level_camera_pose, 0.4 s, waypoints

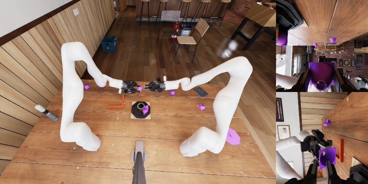R 81 656 569, -98 18 5, 18 98 -2, 18. L 5 676 572, 96 26 -5, 5 0 100, 46. Camera 819, 0 79 62, 100 0 0
R520664392402518505518598498018 L501669393596526495505500600046

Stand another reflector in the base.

L502670393596526495505500600041
